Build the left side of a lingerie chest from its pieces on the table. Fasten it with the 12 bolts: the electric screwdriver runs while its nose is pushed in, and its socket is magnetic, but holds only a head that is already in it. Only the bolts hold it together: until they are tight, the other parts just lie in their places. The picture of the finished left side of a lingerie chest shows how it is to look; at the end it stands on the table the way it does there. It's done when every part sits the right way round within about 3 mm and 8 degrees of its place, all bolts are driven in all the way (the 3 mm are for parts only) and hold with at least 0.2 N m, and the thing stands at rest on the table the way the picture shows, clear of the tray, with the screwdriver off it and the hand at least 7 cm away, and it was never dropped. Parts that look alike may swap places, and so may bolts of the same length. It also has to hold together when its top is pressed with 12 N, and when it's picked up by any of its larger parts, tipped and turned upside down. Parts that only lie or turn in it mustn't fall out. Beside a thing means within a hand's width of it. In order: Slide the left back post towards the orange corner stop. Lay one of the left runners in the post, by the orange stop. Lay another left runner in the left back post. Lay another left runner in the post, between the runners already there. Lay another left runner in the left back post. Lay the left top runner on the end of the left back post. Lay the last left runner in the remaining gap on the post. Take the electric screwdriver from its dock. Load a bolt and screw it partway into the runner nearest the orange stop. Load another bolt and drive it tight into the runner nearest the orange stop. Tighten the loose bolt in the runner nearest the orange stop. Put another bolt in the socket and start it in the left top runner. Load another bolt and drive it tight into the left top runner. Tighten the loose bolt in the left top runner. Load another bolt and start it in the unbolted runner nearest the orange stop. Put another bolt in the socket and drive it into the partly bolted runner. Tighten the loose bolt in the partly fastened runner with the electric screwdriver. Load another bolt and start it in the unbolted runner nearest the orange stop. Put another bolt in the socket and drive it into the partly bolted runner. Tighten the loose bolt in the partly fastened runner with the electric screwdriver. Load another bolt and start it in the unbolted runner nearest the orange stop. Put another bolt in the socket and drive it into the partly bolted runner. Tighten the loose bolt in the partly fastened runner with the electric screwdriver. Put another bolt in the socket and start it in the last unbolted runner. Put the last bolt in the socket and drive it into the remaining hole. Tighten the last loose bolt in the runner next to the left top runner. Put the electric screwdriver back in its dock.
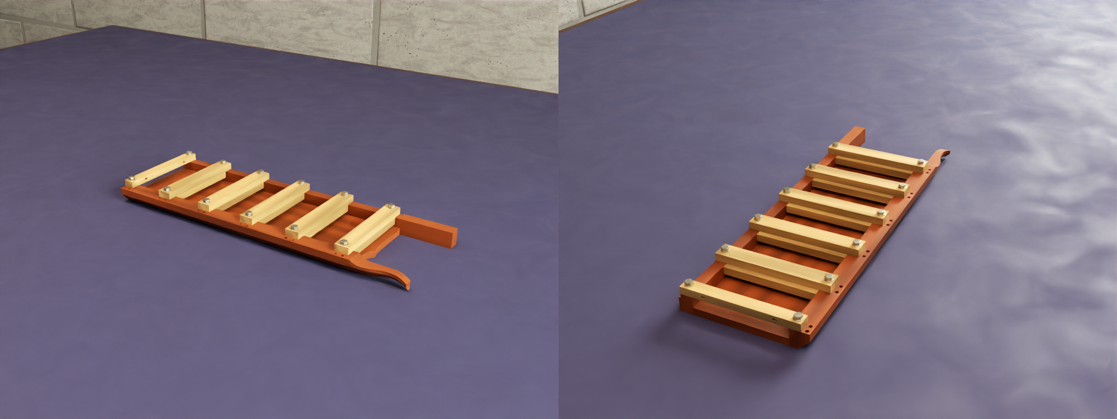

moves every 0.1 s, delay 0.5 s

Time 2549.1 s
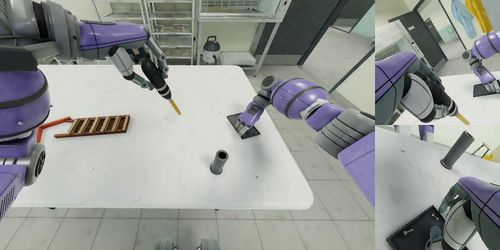C550 R564617336497600498424497435017t517525607i517569608m506544574r490540566e587554287 L484537317536590525435543438022t514475624i523438625m506439626r490457556e406564277 E500550

R502507499
hold
R502506500
Ri499502503
hold
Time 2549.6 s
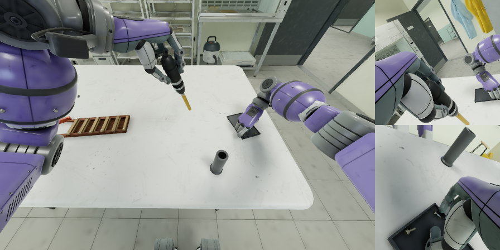C550 R566615336497600497424496435017t517525607i517568606m506544574r490540566e588551287 L494532321535590525435543437022t514475624i523438625m506439626r490457556e416558282 E500550

Ri499502504
hold
Ri499502504
Ri499502504
Ri499502504
R501506499t500505500i500497502
R501504499i500496501
R501504499i500496501
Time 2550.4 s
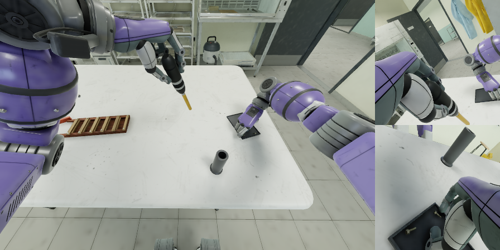C550 R566615336496600497424495435017t517525607i517569607m506544574r490540566e588551287 L494532321535590525435543437022t514475624i523438625m506439626r490457556e416558282 E500550

Rt500503500i500496501
Ri500496501 Lt503477494
Ri500496501
R502504500t500502500i500496501
Rt500503500i500496501
Ri500496501 Lt501477493
Rt500503500i500496501
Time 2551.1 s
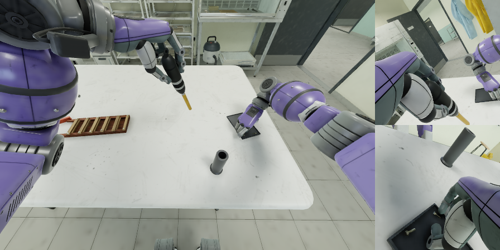C550 R564619336497600497423496436009t517530607i518565607m506544574r490540566e586555287 L492537322536590525435543438022t514475624i523438625m506439626r490457556e413562284 E500550

Rt500503499i500495500
R500499500i500495500
R500500500t500503500i500495500
R500504500i500495500
R500506500t500503500i500497500
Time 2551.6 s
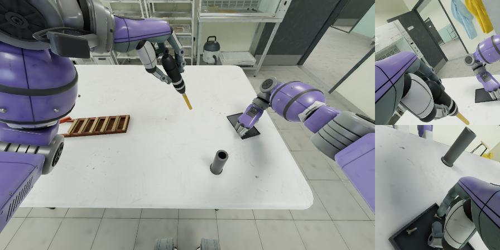C550 R564619336497600497423496436003t517533607i518559608m506544574r490540566e586555287 L491537322536590525435543438022t515475625i523438625m506439626r490457556e413562284 E500550

R500506500t500503500
R501507501t500504500
Rt500500499
Rt501502498i501497498m500500499r500500499
Rt501504497i501495497m500500497r500500497
